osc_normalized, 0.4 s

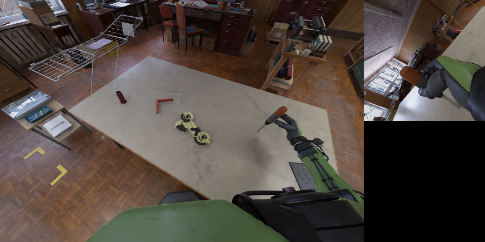R 486 -554 931, 73 68 4, 68 -73 -8, 28, tips 14 28 124, 23 71 125, 6 71 125, -10 43 56. Base. Head -5 54. Camera 124 -7 1458, 59 -5 -81, -9 -100 0

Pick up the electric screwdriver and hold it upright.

[0.001, 0.005, -0.006, 0.004, -0.002, -0.005, 0.72, 0.006, 0.001, 0.000, 0.000, 0.000, 0.000, 0.000, 0.000, 0.000, 0.000, 0.000, 0.000, 0.000, 0.000, 0.000, 0.000, 0.000]
